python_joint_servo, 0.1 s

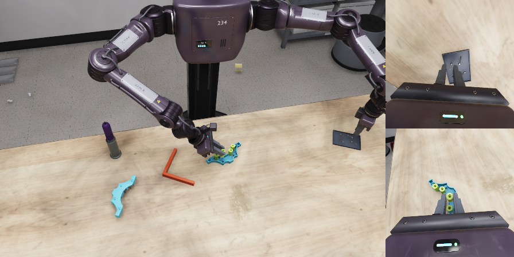R joints 91 41 -115 101 -25 16 67, 488 1 66, 4 70 -71, 100 -6 0, 16. L joints 98 73 -114 63 -77 11 -48, 437 593 51, -2 -3 -100, 79 -61 0, 16. Torso joints 653. Base. Camera 1183 -183 1108, -62 6 -79, 10 99 0
right.servo_j([1.594, 0.711, -2.011, 1.762, -0.439, 0.281, 1.173])
right.gripper.move(0.016)
left.servo_j([1.708, 1.275, -1.993, 1.092, -1.352, 0.191, -0.836])
left.gripper.move(0.016)
torso.move(0.653)
base.move(0.000, 0.000, 0.000)

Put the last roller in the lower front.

right.servo_j([1.588, 0.698, -2.007, 1.737, -0.449, 0.310, 1.186])
right.gripper.move(0.000)
left.servo_j([1.708, 1.274, -1.994, 1.090, -1.351, 0.191, -0.836])
base.move(0.000, 0.000, 0.001)
